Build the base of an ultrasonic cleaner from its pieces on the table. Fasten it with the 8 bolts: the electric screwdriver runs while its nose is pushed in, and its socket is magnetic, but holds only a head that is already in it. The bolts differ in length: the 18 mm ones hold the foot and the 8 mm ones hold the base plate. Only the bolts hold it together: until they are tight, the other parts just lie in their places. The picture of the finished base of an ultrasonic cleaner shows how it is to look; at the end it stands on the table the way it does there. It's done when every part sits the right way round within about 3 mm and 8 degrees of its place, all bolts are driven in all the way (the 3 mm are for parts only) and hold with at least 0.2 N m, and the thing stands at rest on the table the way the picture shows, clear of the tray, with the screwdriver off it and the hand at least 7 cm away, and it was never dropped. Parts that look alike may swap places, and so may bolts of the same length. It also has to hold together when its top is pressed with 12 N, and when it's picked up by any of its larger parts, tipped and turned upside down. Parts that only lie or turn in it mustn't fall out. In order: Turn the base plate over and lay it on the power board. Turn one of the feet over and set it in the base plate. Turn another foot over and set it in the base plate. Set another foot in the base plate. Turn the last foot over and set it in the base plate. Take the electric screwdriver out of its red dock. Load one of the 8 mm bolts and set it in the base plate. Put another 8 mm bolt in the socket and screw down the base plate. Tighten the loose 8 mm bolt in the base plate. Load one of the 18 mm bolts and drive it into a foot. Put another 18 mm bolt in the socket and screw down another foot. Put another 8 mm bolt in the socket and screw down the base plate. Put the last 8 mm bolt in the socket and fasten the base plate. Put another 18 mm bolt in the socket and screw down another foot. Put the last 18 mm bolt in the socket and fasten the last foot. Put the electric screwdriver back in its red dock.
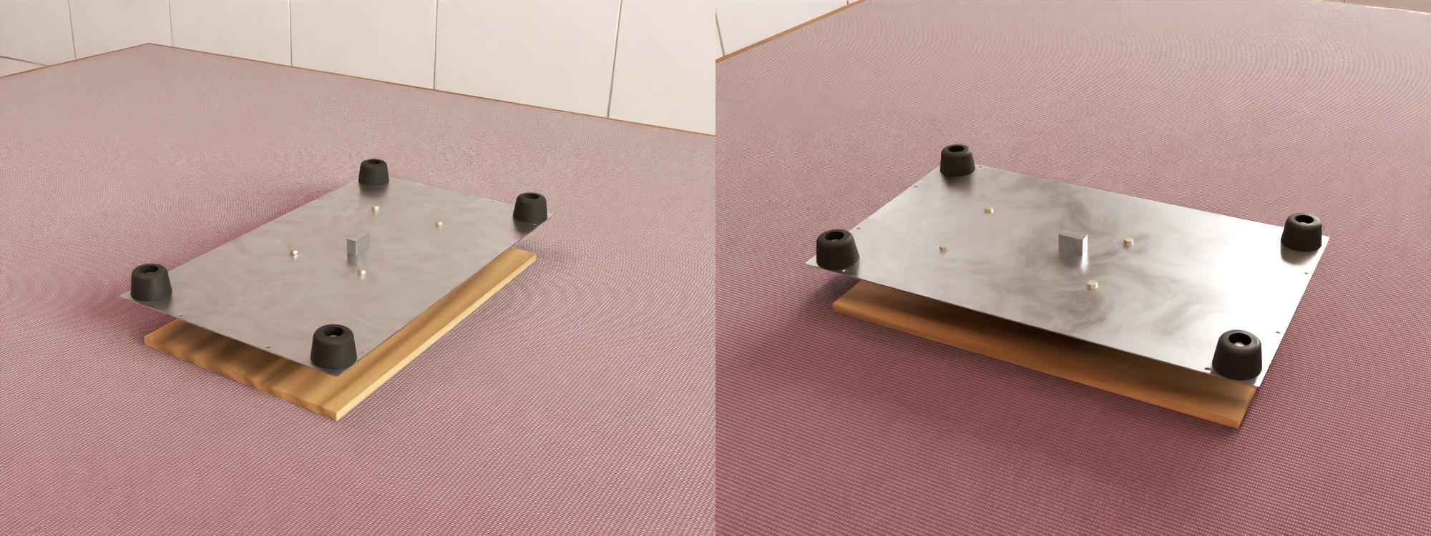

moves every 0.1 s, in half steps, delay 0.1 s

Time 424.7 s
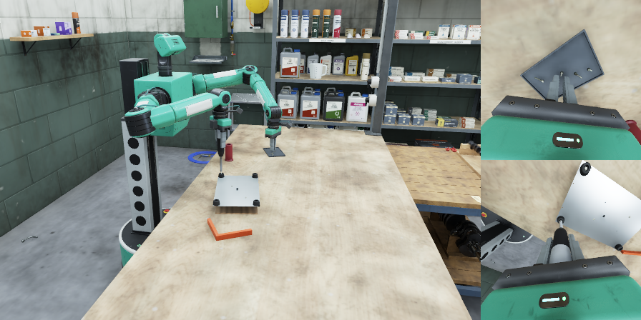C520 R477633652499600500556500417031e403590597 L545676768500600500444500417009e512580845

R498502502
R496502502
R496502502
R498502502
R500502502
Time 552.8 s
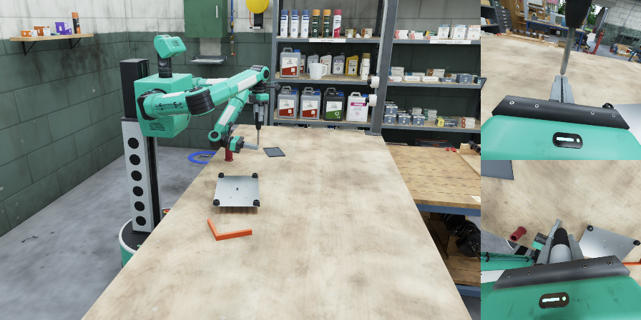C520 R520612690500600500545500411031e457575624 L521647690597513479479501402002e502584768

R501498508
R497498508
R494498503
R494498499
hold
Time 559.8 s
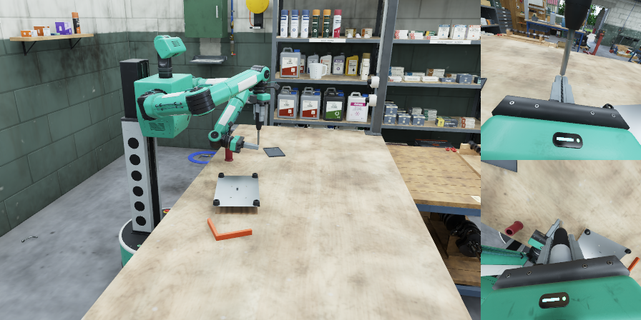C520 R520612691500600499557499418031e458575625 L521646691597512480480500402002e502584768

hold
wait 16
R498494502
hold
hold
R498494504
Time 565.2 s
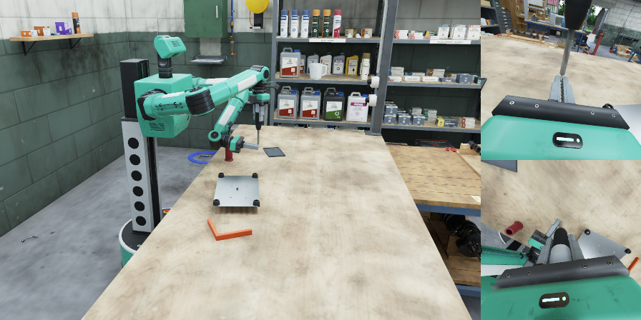C520 R520612691500600500557499418031e457575625 L521646691597512480479500402014e502584768

hold
L498498504
L491498505
R498496502 L487500509
R498494498 L483502512504500502500
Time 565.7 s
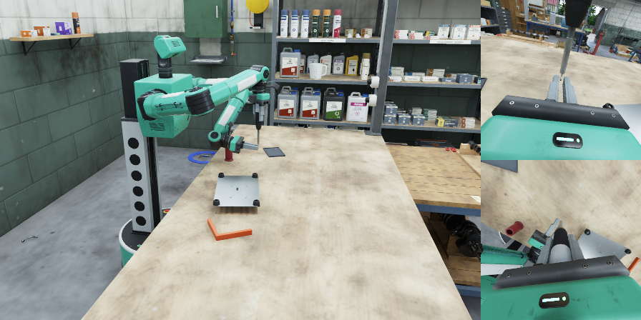C520 R520612691501600500557500418031e457575624 L521647691597512480479501402009e502584768

R497494492 L482502518510498503500
R497494474 L489502527519496506500
R495496453 L497504532527496509500
R491500429 L506506535531496511500
R489504412 L512508537533496512500
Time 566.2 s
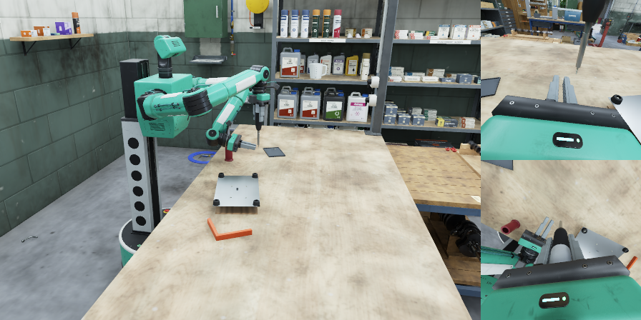C520 R520612683501600500557500418031e452577619 L518648697597521484481515403009e503581770

R490506402 L518508540535494512500
R491506398 L516508542535496512500e504478517
R491508398 L516508542535496512500
R491508398e455510471 L518510540535498514500
R492510401 L516510538535500516500
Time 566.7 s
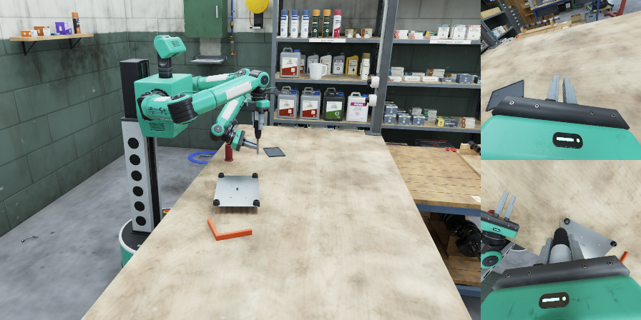C520 R518614658501600500557500418031e440581611 L522651706594533496481541411009e504576774

R494510403 L514508538532502518500
R494508403 L512508537530504519500
R494506401 L514508540530506521500
R492506401 L514508542532506521500
R488506400 L514508542532506519500
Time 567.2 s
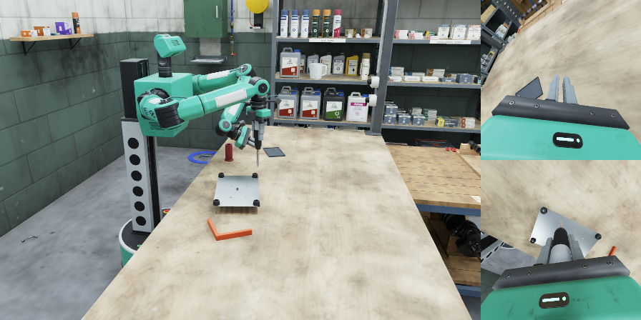C520 R517618630500600500557500418031e429584605 L526654716587549506470562427009e506571782

R490506400 L514508540530506519500
R492508401 L512508539528508521500
R492510401e492500497 L512508541526512523500
R488510404 L512510541524514525500
R487508412 L512510539524512525500
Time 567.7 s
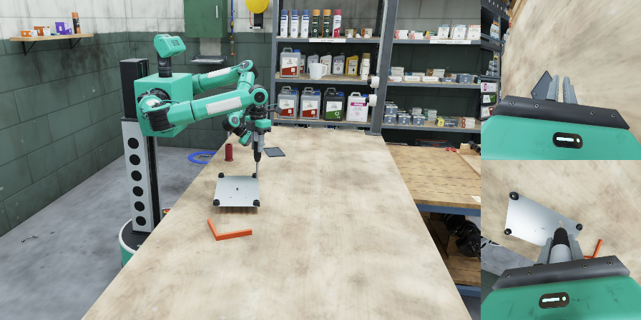C520 R515622602500600500557500418031e423586602 L530656726577562514452571449009e508567790

R489512418 L514510542524514525500
R492518439 L514510542524514525500
R498520464 L512508541522516524500
R500520484 L512506541520518524500
R500518498 L514508542517518526500
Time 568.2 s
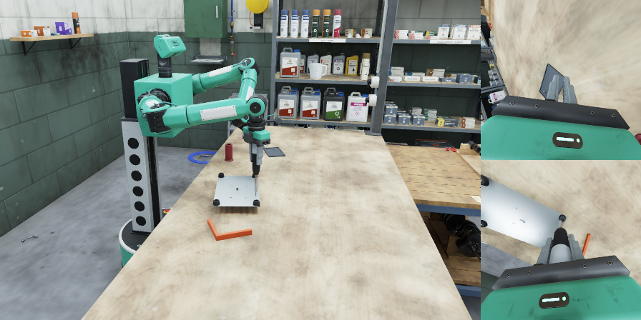C520 R513627583501600500557500418031e423588602 L534660737563575520430566473009e510565801

R500512502 L514508540515520526500e504498541
R500506504 L514508540513522526500
L512508539513522526500
L512508539511522527500
L512508541511524527500
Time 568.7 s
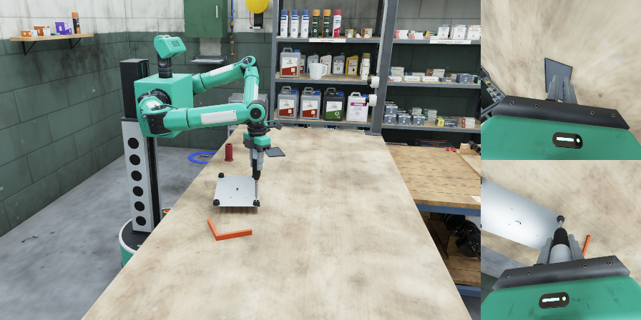C520 R514631582501600500557500418031e423589602 L537662747547586521413549497009e511564814

L513506544509526525500
L512506541506526523500
L512508541503528524500
L514508542503528524500
L516510542501528524500
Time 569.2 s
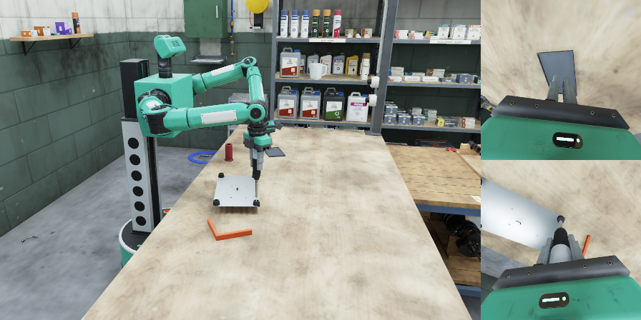C520 R514631582501600500557500418031e423589602 L541665758530594518406526522009e512566828

R498496502 L514510542500530522500
L511508543498530520500e497516546
L513508544496530520500
L515508544494532517500
L517508544492532517500
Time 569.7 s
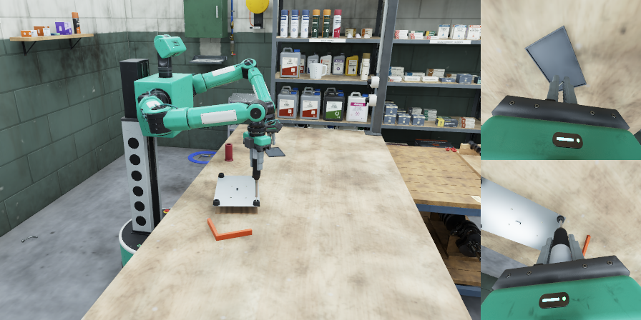C520 R514631582501600500557500418031e422589602 L545667769515598511412508547009e511571842

L517508544492532517500
L514512540492528515500
L513516534493524511500
L508522523495518508500
L506524515497510506500
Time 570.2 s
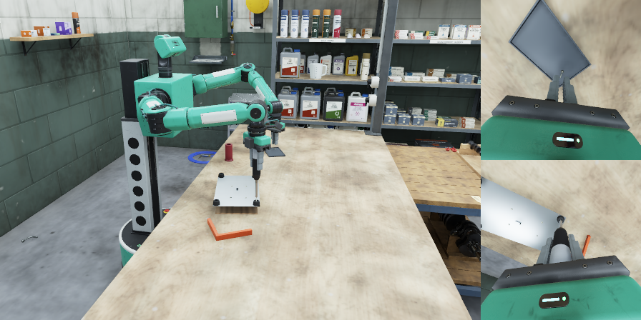C520 R514631582501600500557500418031e422589602 L549671779502600501428500569009e508578854

L503520506498504502500
L500514502
L498504502500500500500
hold
hold
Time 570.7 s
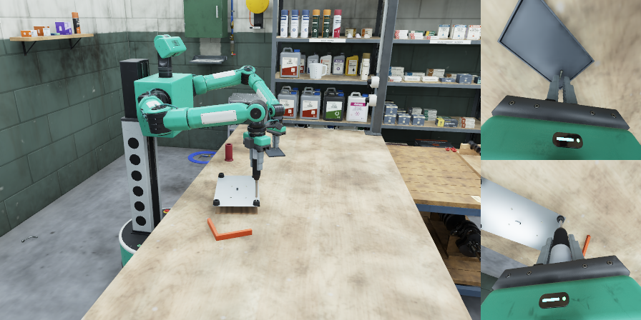C520 R514631582501600500557500418031e422589602 L551676780499600500431500572009e509581855

hold
hold
hold
hold
hold
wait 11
